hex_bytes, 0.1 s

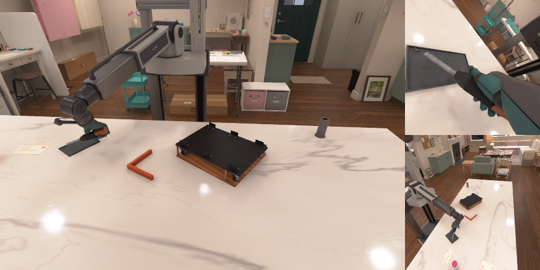R -471 549 828, 13 98 -17, -4 18 98, 0, tips 64 96 79, 21 45 86, 5 36 81, -11 33 76, -28 41 73. Base. Camera 573, 0 52 86, 100 1 0

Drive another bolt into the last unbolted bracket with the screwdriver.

82D7A581E814814895FFF800800800800800800800800800800800800800800800800800800
